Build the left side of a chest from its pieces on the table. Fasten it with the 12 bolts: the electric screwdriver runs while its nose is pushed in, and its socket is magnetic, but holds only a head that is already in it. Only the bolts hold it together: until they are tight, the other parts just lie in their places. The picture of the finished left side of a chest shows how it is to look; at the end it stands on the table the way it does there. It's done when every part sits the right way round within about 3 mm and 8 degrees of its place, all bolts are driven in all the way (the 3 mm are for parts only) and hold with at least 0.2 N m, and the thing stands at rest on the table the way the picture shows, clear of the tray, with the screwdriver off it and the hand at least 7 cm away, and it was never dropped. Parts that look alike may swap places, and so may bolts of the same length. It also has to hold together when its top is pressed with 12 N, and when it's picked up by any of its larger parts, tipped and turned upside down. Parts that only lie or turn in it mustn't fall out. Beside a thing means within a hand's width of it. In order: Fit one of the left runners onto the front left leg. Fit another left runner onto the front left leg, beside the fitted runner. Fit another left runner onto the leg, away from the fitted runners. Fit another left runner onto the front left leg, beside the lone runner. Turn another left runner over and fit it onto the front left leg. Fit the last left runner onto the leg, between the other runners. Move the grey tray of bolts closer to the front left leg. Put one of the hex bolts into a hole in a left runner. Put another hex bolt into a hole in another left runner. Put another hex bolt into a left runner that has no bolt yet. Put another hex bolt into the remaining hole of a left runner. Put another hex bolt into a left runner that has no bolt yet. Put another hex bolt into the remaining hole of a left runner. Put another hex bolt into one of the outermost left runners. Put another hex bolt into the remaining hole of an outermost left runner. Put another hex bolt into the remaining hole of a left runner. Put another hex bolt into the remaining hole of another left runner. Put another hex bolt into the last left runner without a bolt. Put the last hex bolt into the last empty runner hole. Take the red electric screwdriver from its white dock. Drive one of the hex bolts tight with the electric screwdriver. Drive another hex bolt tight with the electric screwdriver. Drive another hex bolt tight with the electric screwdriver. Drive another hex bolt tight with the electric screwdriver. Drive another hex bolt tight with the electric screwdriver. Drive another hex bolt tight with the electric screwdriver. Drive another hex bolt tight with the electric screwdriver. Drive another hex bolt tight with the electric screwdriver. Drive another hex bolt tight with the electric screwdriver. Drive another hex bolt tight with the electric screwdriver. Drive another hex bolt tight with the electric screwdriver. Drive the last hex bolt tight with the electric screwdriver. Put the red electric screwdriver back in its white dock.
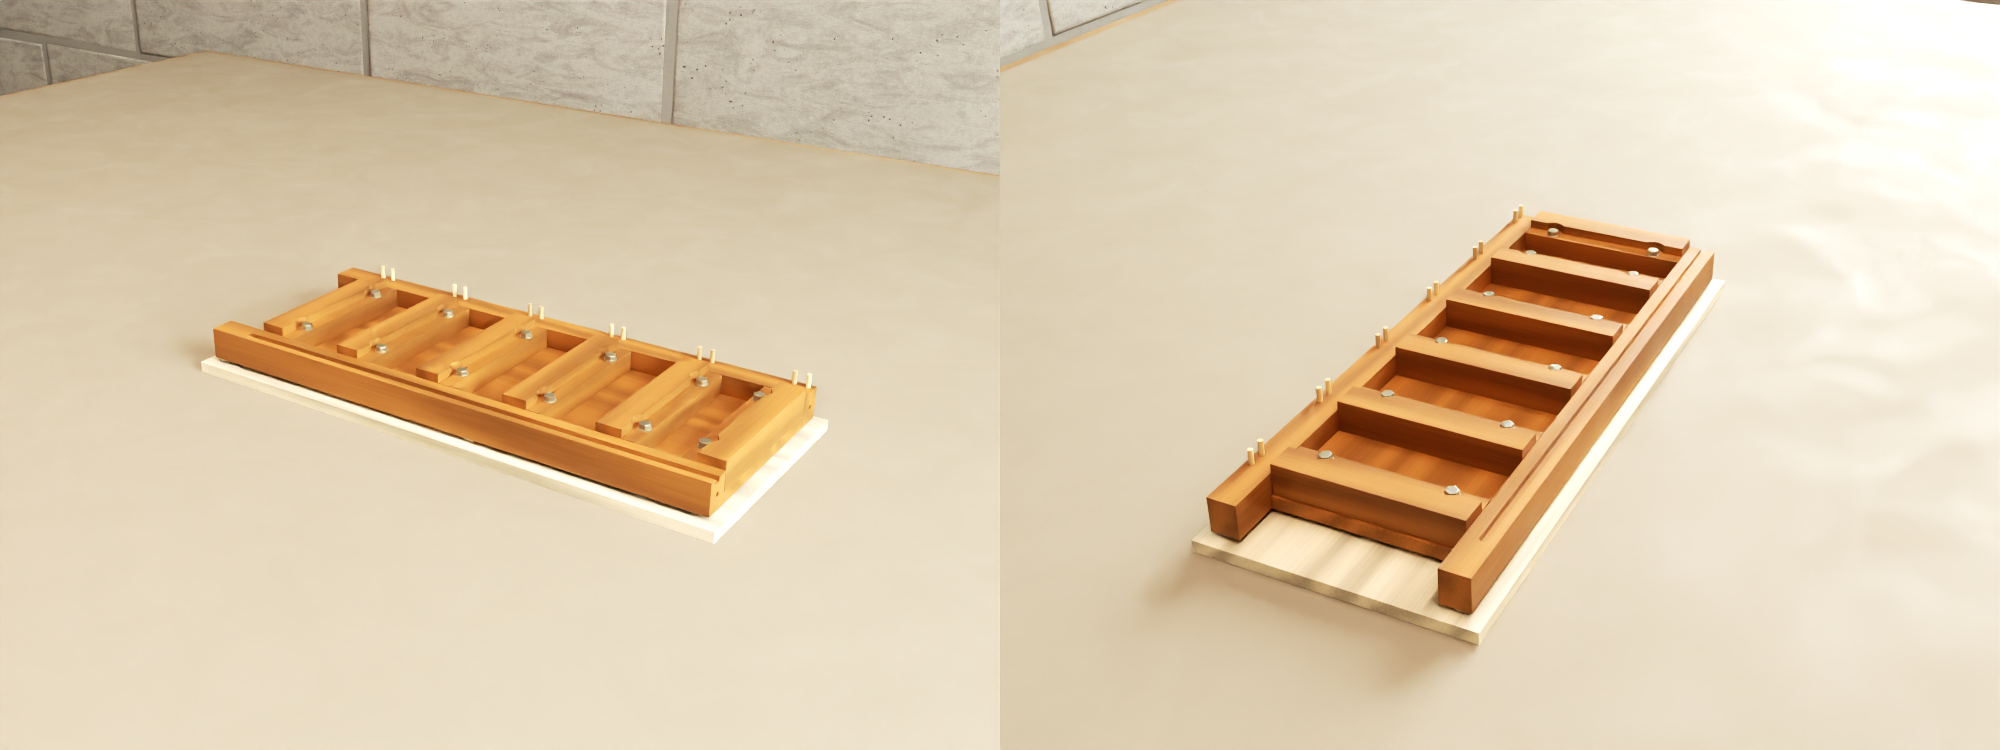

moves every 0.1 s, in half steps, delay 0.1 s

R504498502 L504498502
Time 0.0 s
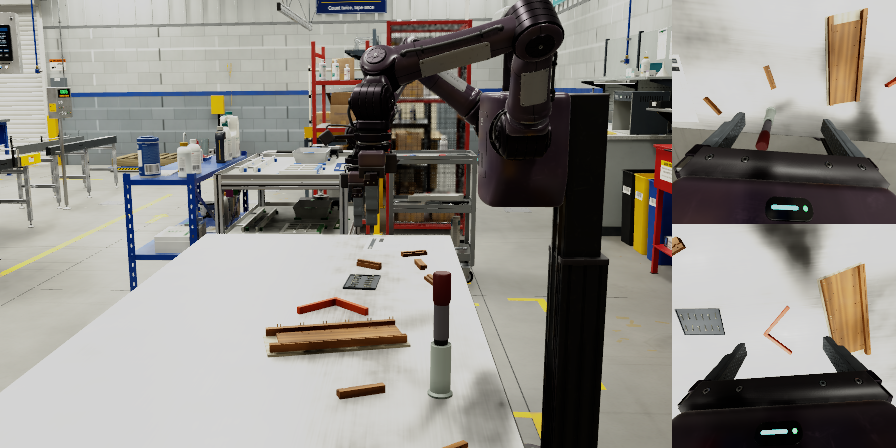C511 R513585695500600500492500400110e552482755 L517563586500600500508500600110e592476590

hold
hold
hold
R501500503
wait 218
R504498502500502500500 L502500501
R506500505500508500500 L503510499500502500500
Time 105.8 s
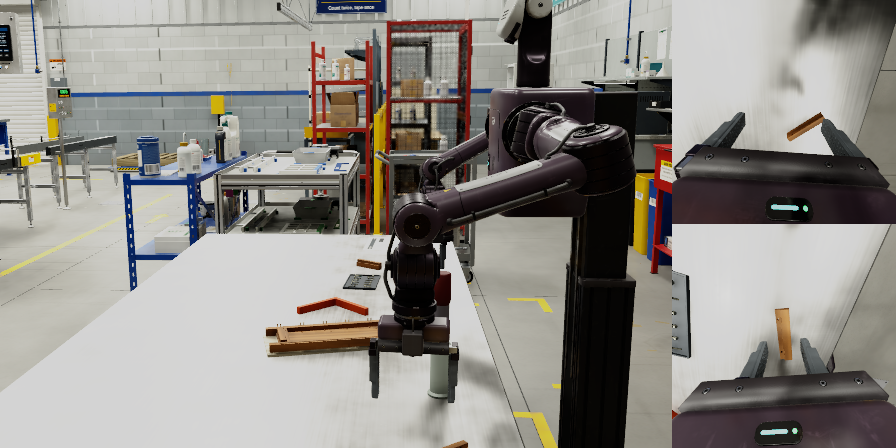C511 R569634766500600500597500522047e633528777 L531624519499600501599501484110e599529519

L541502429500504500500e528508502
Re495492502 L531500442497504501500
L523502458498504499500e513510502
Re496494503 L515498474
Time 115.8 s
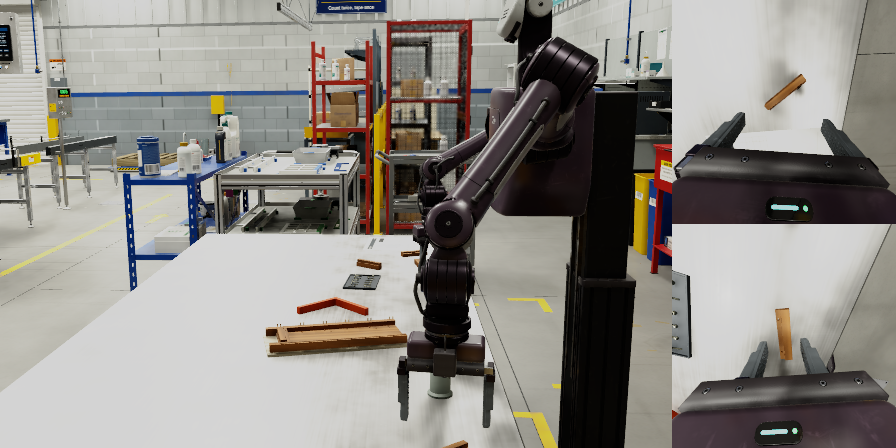C511 R570635767500600500598500522047e632527777 L540625501500600500598500480110e585498525

Le464480518
L502500501502498501500e473486514
L503502504505496503500
L503504504510490507500
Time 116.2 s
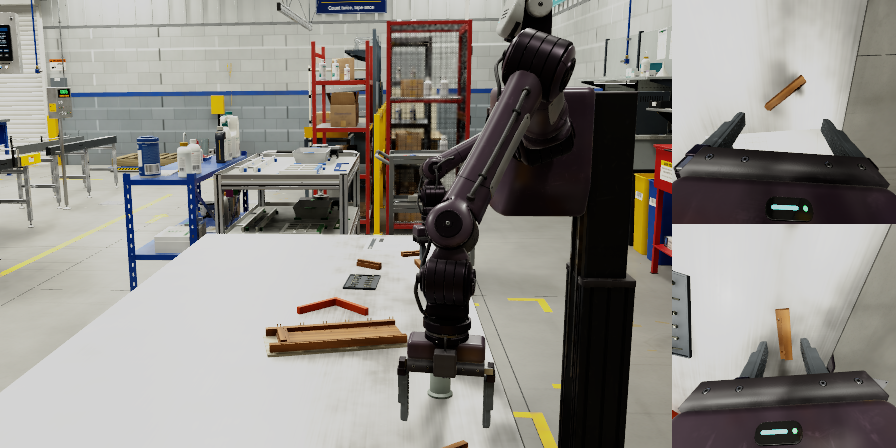C511 R569635767500600500598500522047e632527777 L540625501500600501598500481110e578494529

L505508504515482510500
L505514509524474510500
L504518511531468513500
L504518511536464513500
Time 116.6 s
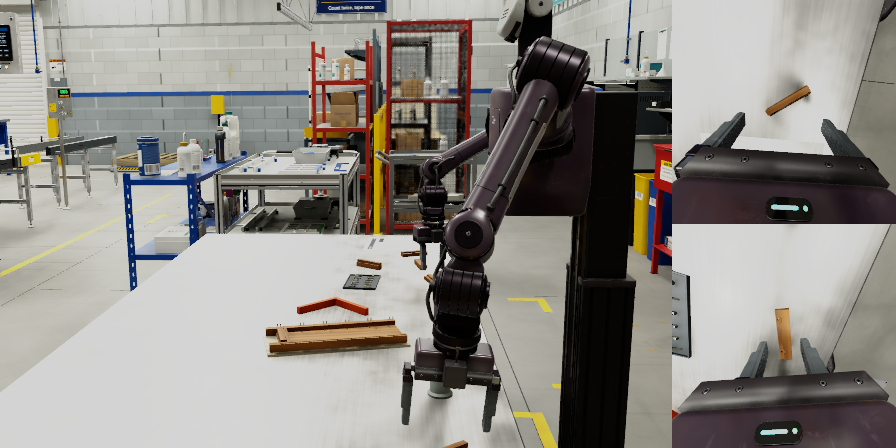C511 R570635767500600500598500522047e632527777 L541628503491598516600509498110e582497526

L504516511539462512500
L503516512541462511500
L505518513543464508500
L505518512542468505500
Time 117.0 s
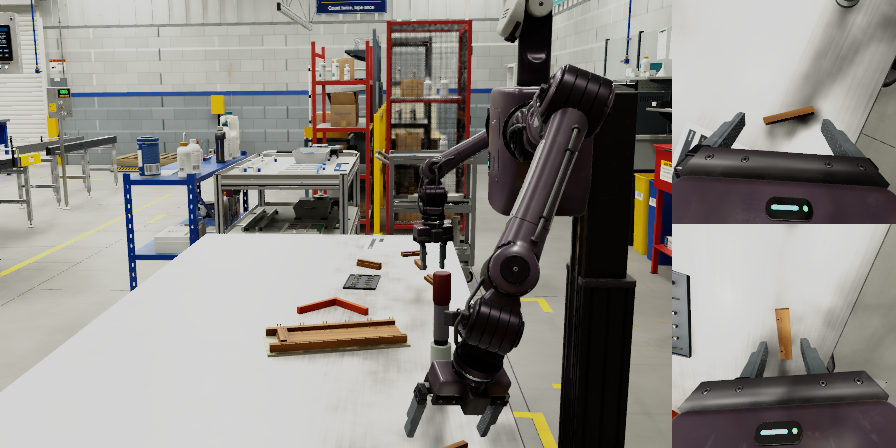C511 R570635766500600500598500522047e632527777 L541631505477590537596513526110e590508521

L503520508538472503500
L502522505532476502500
L500526504525482503500
L497528505517488502500
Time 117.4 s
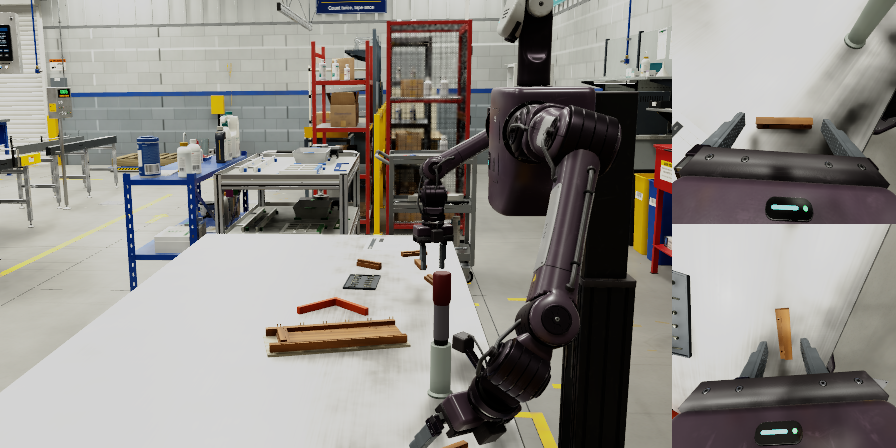C511 R570635766500600500598500522047e632527777 L541637507464574556586503551110e592522519

L499526506508494502500
L503522504
L504516502
L502508501500500500460
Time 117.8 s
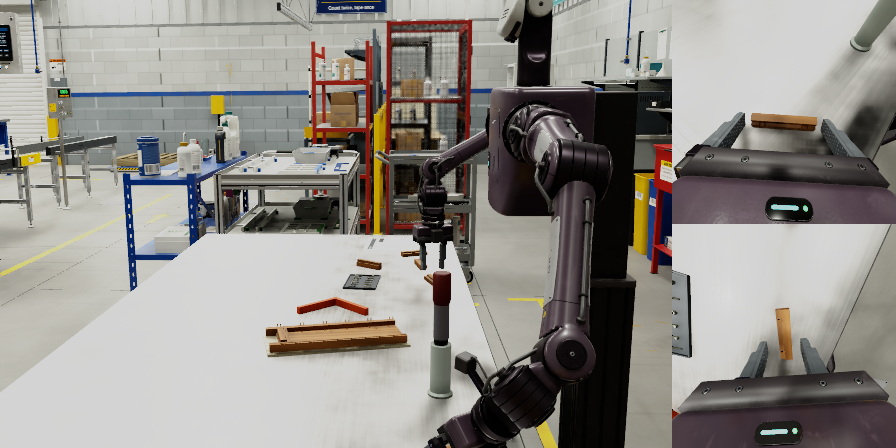C511 R569635766500600500598500522047e632527777 L541643508461571559584501554110e591534520

L500502500500500500460
L500498500500500500460
L502498501
hold
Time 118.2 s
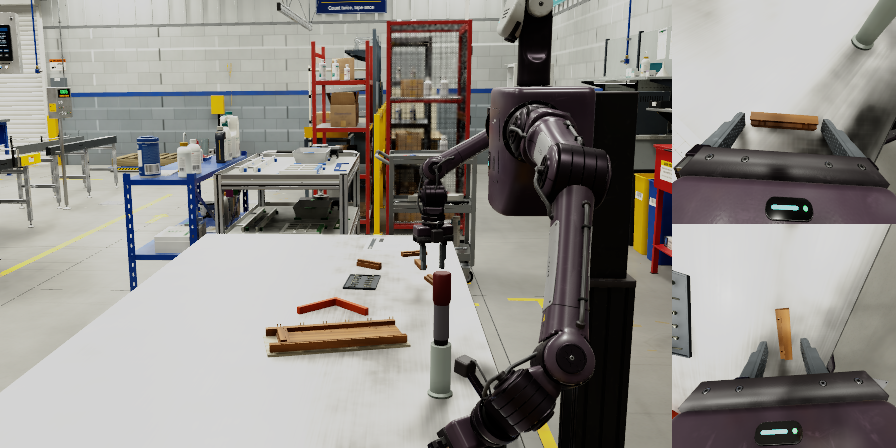C511 R570635766500600500598500522047e632527777 L541644508462571559584500554110e590535520

L502498501500500500460
L502498501500500500490
L502498501500500500490
L502498501500500500490
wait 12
L502494501
L503484499
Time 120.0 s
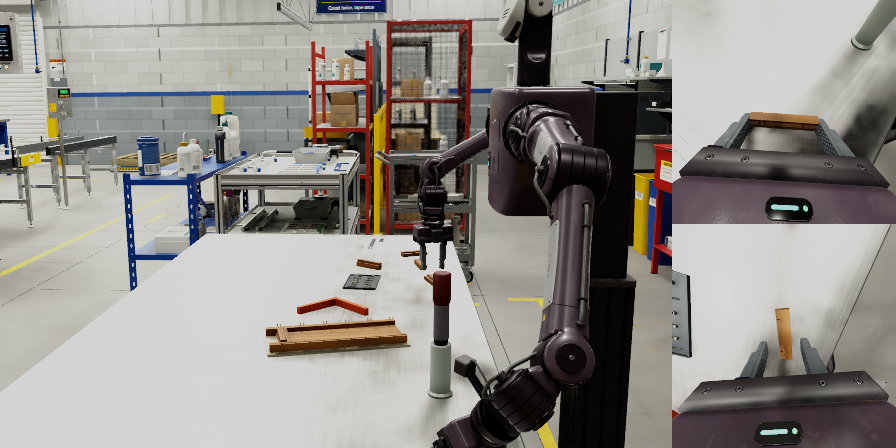C511 R570635766500600500598500522047e632527777 L541644508462571560584500554091e590535520

L503470499
L502452501
L502432501
L503412499
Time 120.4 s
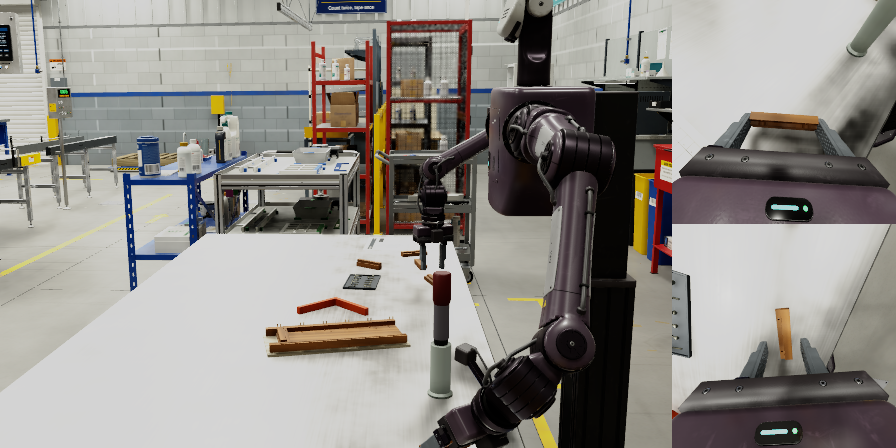C511 R570635766500600500598500522047e632527777 L541637507462571559584500554091e592528519

L503400499
L503396499
L502396501e513424515
L502398501
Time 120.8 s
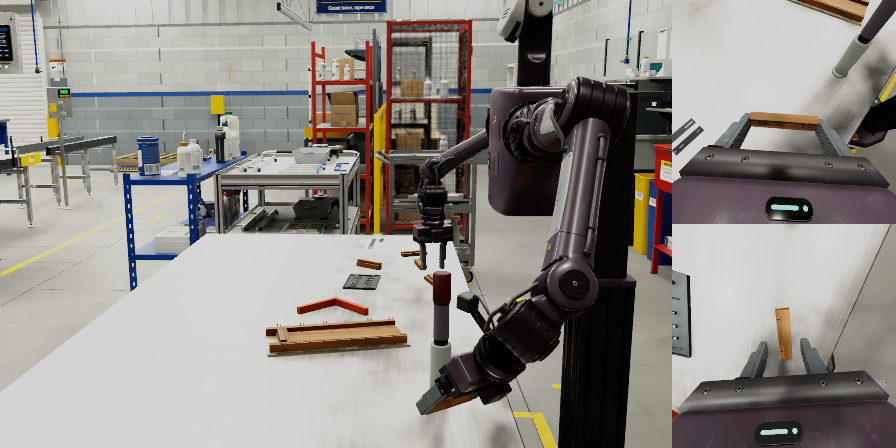C511 R570635766500600500598500522047e632527777 L541617507462571559584500554091e596509521

L501398503
L499394502
L501396503
L501400503
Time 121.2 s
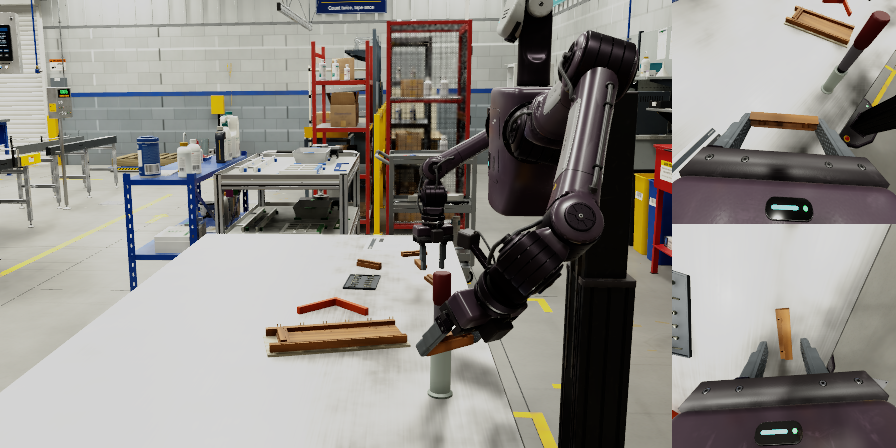C511 R569635766500600500597500522047e632527777 L541594507462571559584500554091e600493526

L502408501
L503424499
L503442499
L502462501
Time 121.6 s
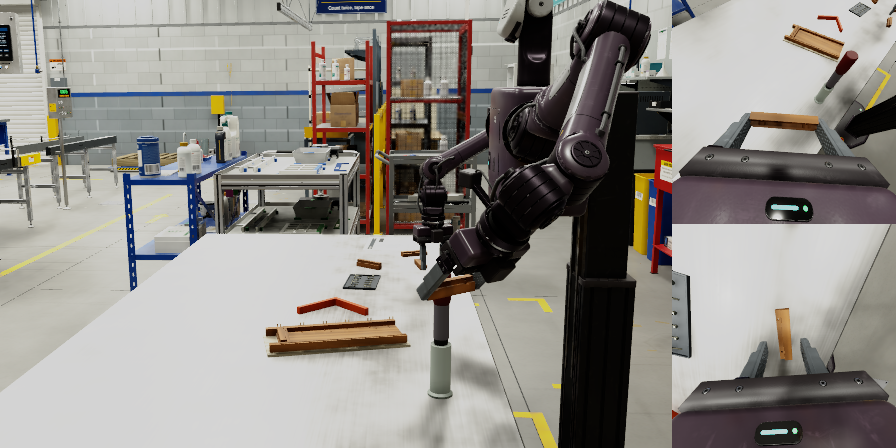C511 R570635767500600500598500522047e632527777 L541574507462571559584500554091e606483532

L502478501
hold
L503496499
hold
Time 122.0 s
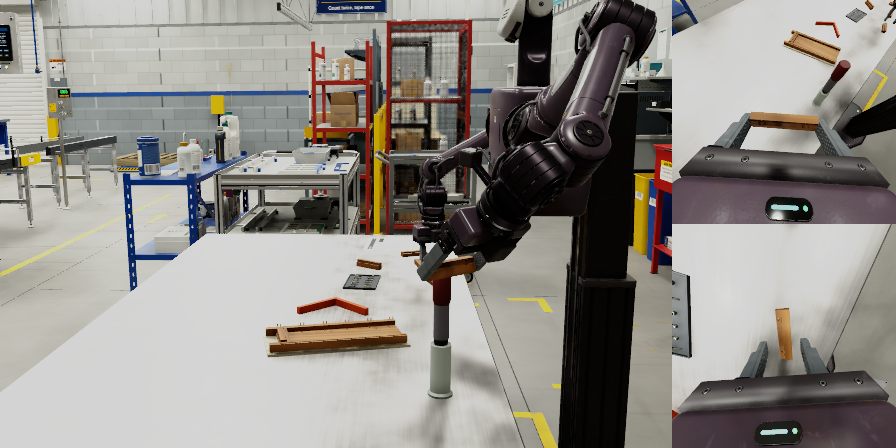C511 R569635767500600500598500522047e632527777 L541568507462571560584500554091e608482533

hold
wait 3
L501500503
L496502503500498500500
L490506502498496499500
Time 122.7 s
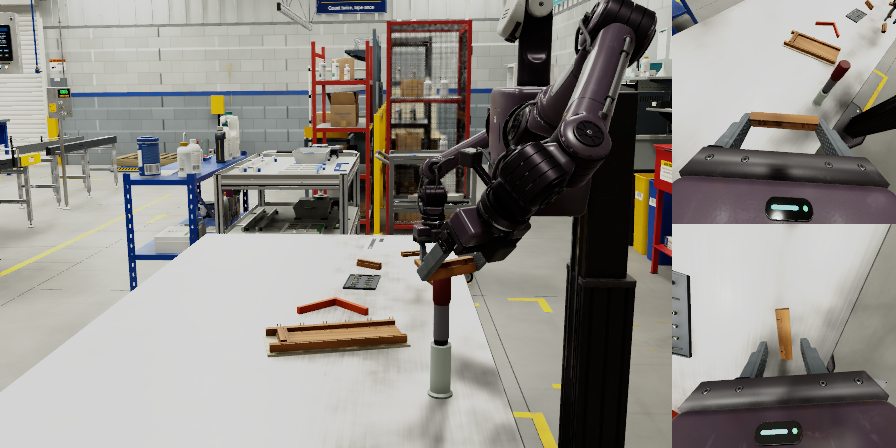C511 R570635766500600500597500522047e632527777 L541568507462571559584500554091e608482533

L486510502496494498500
L480514504496492498500
L475516506496492498500
L471516508495492497500
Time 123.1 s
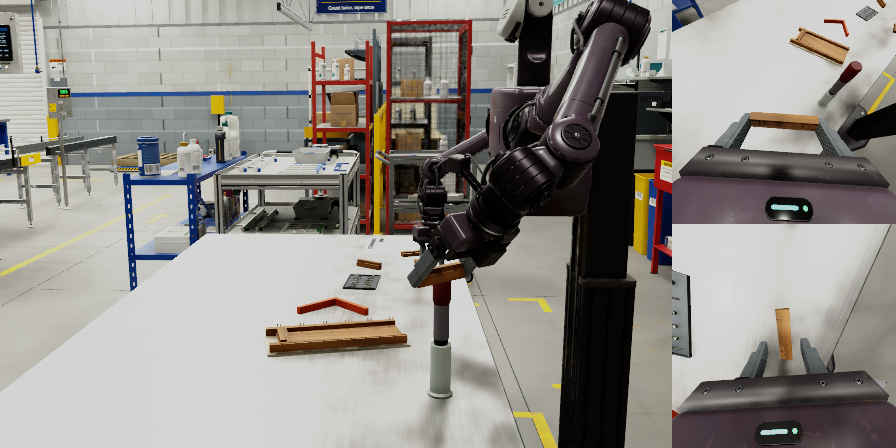C511 R570635767500600500598500522047e632527777 L537571508460572556581500558091e606481533

L467516508495492497500
L464518509495490497500e492500498
L463518511495490497500
L463514513495492497500e495504496
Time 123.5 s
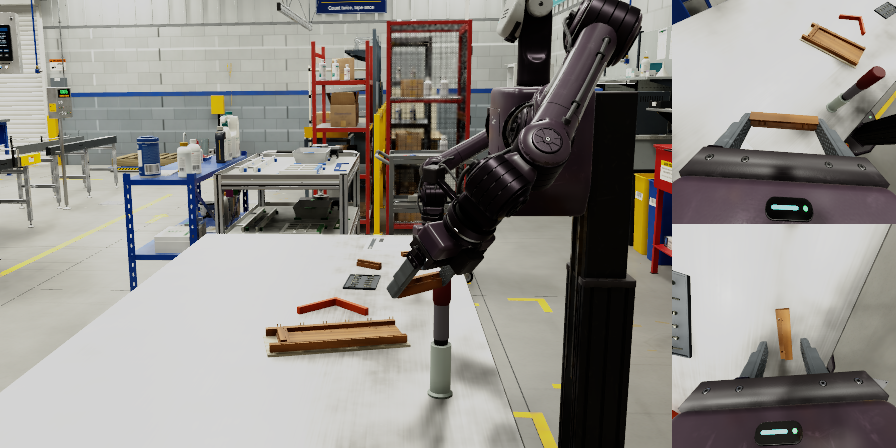C511 R569635767500600500598500522047e632527777 L530575509458575551578500563091e603481533

L462514515495492496500e499510493
L460512514495492496500e497512492
L459510516494494495500e495512491
L460508518495494496500e496516489
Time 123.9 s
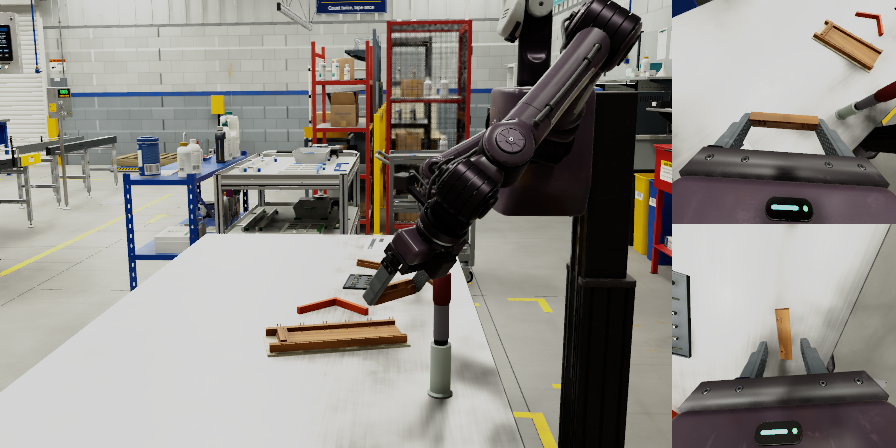C511 R570635767500600500597500522047e632527777 L521579512458578546574500568091e602483532

L460506518495494496500e497520488
L460506518495494496500e496526485
L461504521495496497500e495530482
L461502521495496497500e494536481
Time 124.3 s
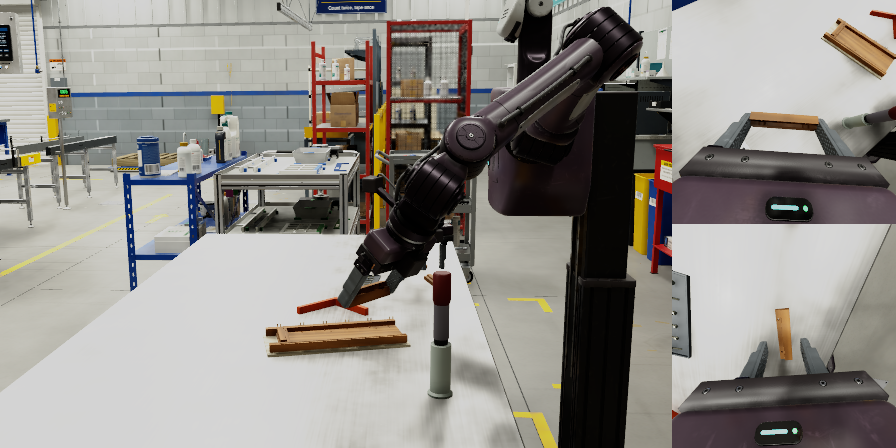C511 R570635767500600500598500522047e632527777 L510581517459581541570500571091e601487529

L460500523495496496500e488542479
L459500525496496494500e482548478
L458498526495498496500e477554478
L463498526495498496500e477562480
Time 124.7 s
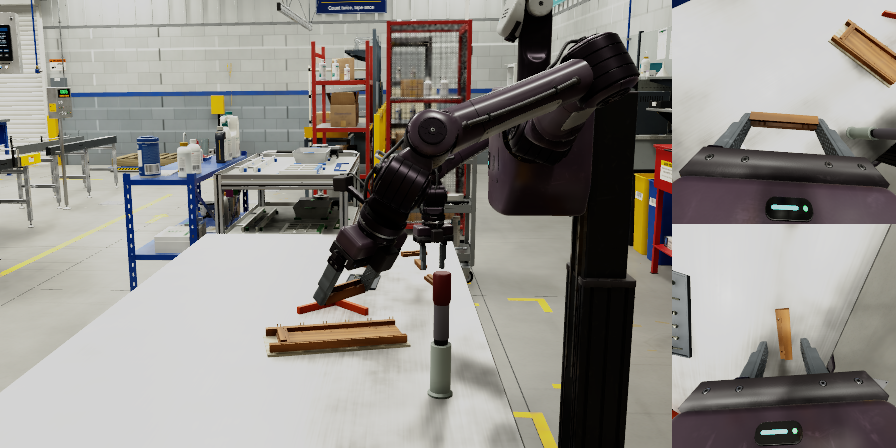C511 R570635767500600500598500522047e632527777 L500581522460584537568500573091e599496524

L468496524495498496500e474572481
L472496522495498496500e470580483
L476496522e466586488
L481498520497500496500
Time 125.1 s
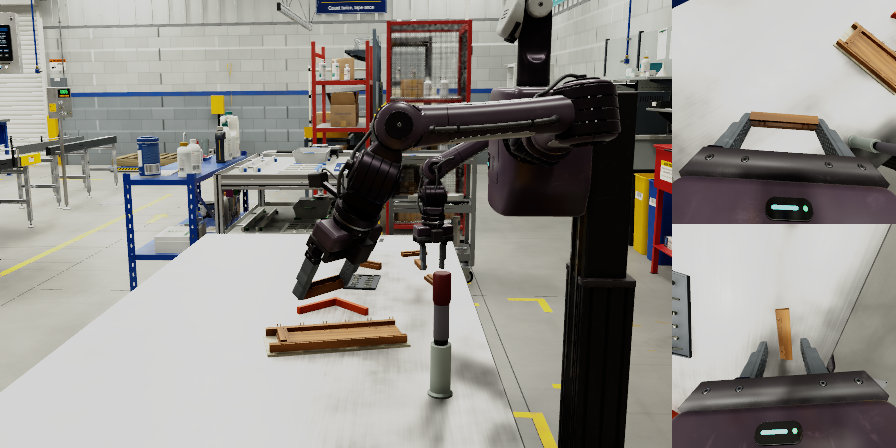C511 R570635767500600500598500522047e632527777 L493581527462586533567500574091e593512520

L482498523497502496500
L486502524497502496500
L481496524497502496500e463540507
L481496526497502496500
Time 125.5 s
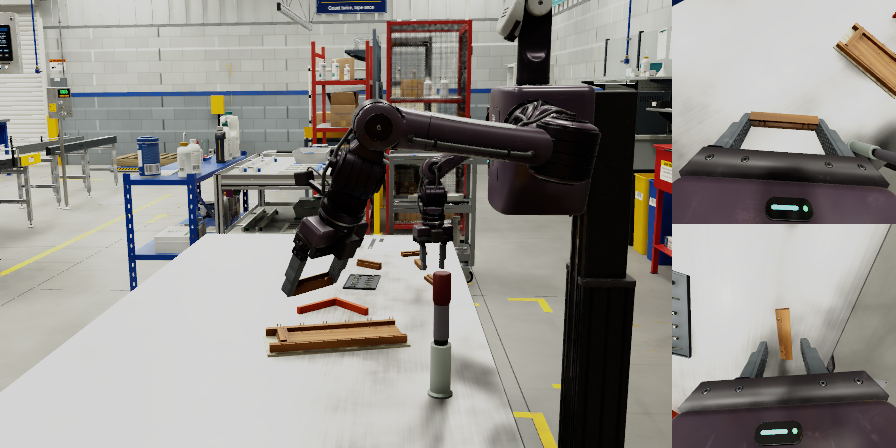C511 R569635766500600500597500522047e632526777 L489581531464588532568500574091e586525520

L480496528496502498500e465516507
Re503506499 L484500528497504496500e472502507
L483496525
L481496529498504499500e471498508
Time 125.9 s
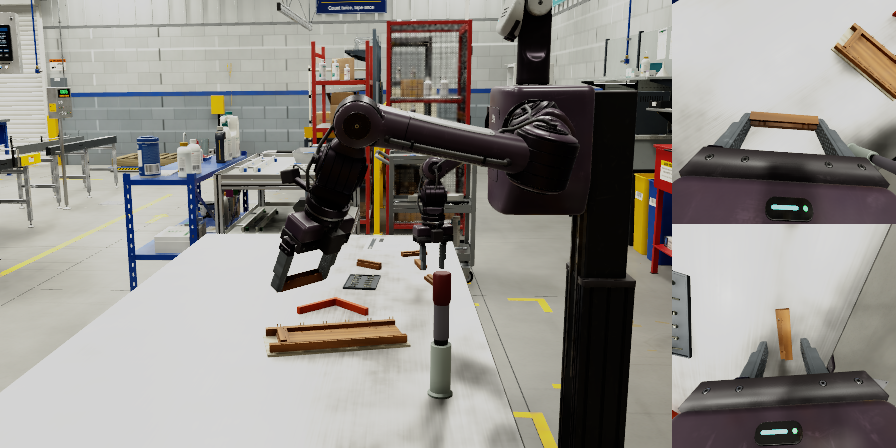C511 R569635767500600500598500522047e632527777 L484580538468589531570500572091e579529522

Re497500501 L481500540497506496500e466492510
L475498550495508496500e457490515
L472500566494514495500e446490520
L473500578494518495500e444482524
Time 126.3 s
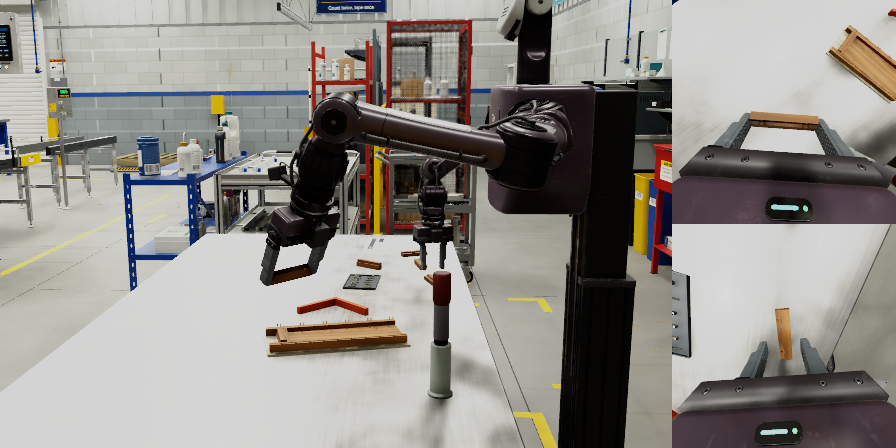C511 R570635767500600500597500522047e632527777 L478580548472591531574500568091e571528524

L479500579493518496500e448478524
Re497498501 L488500574493518496500e455474525
L493504574495522496500e456470525
L496504576495524496500e456468530
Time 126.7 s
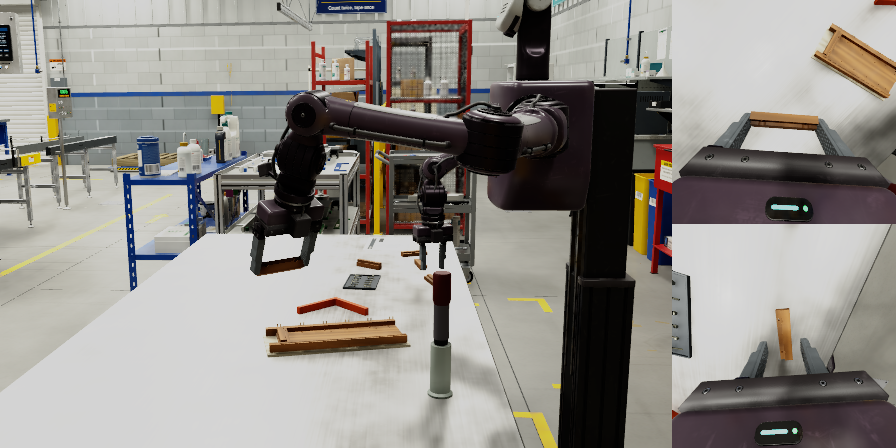C511 R569635767500600500598500522047e632526777 L474581565480594529583500556091e560523529

L500502582493526496500e457462534
Re496500503 L506502588490532497500e456458541
L515498592490538497500e455454547
L522498595488542497500e455450551
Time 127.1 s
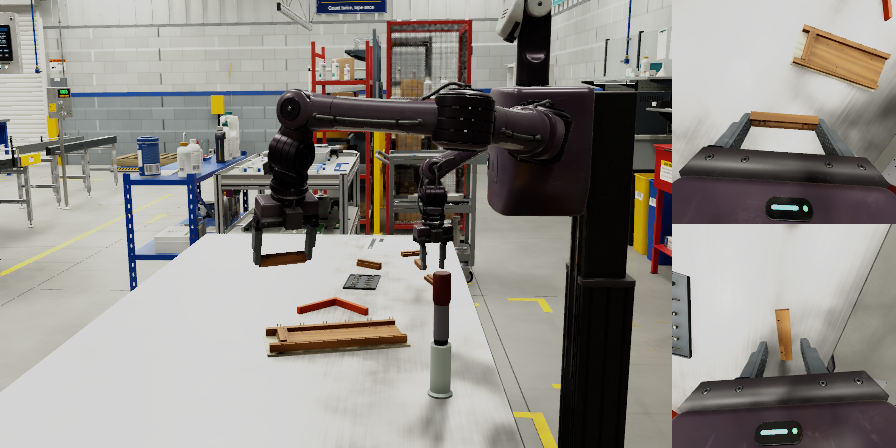C511 R570635767500600500597500522047e633528777 L474582584489596527593501536091e551515536

L533498592488548497500e459448556
L543494581486554497500e468444556
L547490559485554499500e481446548
L548486530487548500500e494448535
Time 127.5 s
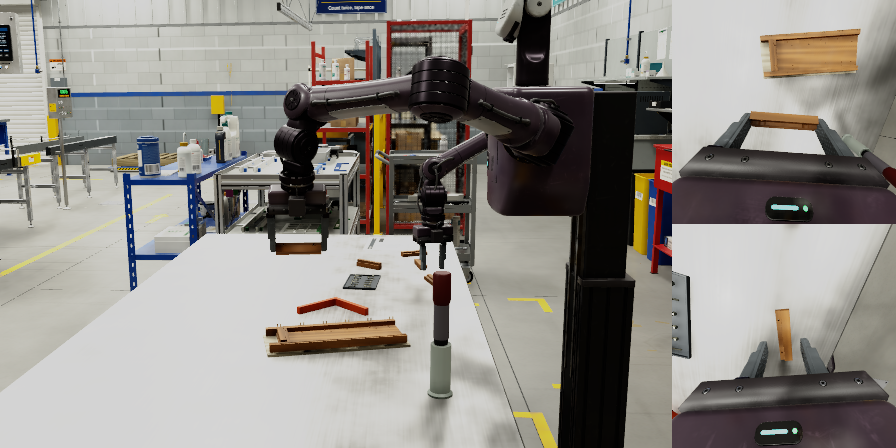C511 R569635767500600500597500522047e633528777 L481582602499598520600500503091e543503548

L545484504488542503500e506456521
L539482484488536503500
L534480472490528502500e521470499
L528480465492520503500
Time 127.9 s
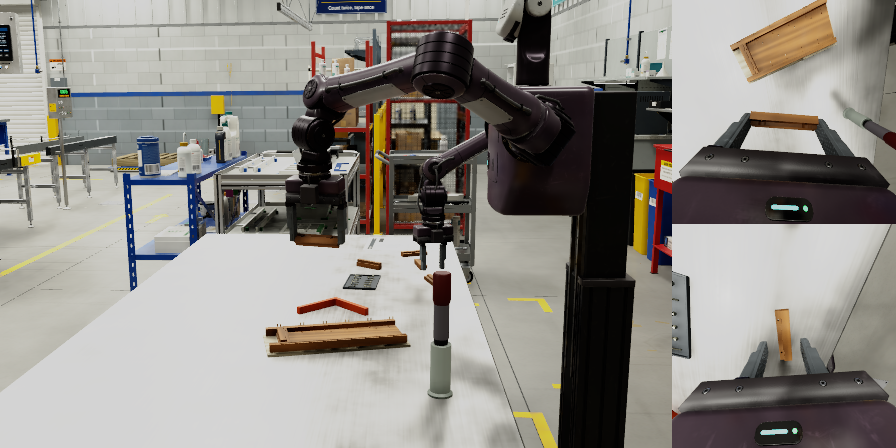C511 R570635767500600500597500522047e632527777 L491578604502600508594500467091e545493552

L524478465492514503500
L520480468495510502500e520484492
L514482471495508502500
L512484475495506502500
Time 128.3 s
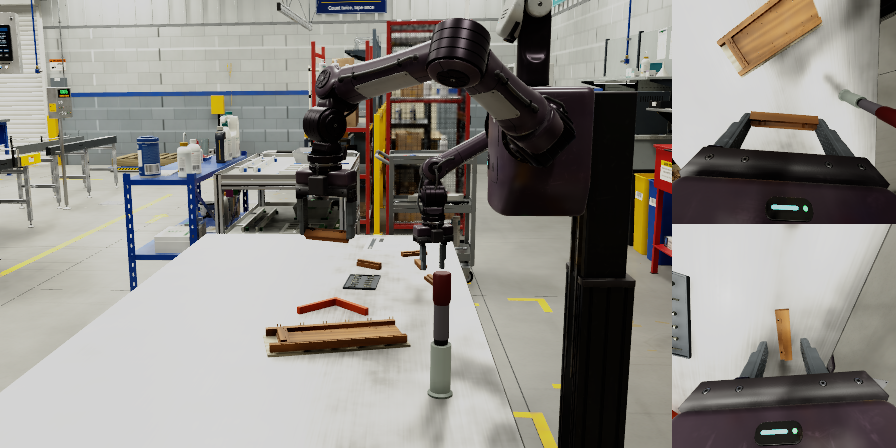C511 R570635767500600500598500522047e633528777 L495573597501600503590500457091e551488549

L511488478497504501500
L508490484
L507494490498502499500
L505496494
